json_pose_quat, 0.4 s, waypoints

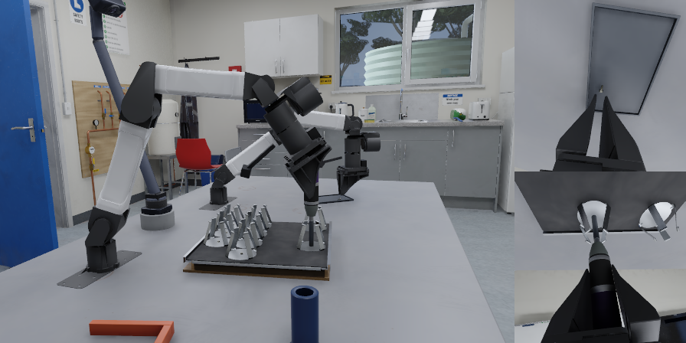R 487 -123 156, 51 22 -83, -39 92 0, 33. L 487 439 32, 1 2 -100, -50 87 1, 12. Camera 672 -941 344, -34 93 -16, 94 34 -3
{"right": {"position": [0.487, -0.123, 0.156], "rotation": [0.282, -0.192, 0.938, 0.058], "gripper": 0.033}, "left": {"position": [0.487, 0.439, 0.032], "rotation": [0.009, -0.259, 0.966, 0.007], "gripper": 0.012}}

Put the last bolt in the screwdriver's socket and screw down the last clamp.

{"right": {"position": [0.487, -0.123, 0.158], "gripper": 0.023}, "left": {"position": [0.483, 0.438, 0.022], "rotation": [0.003, -0.259, 0.966, 0.006]}}
